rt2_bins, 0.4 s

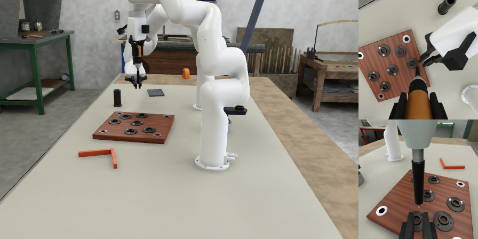R 408 -176 169, -27 87 -41, 96 29 -1, 11. L 397 -137 339, 0 -1 -100, -41 -91 1, 31. Camera 164 1414 565, 2 -94 -34, -100 -3 2

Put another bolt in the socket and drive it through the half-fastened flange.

0 129 72 121 108 102 153 225 147 143 113 128 128 128 199
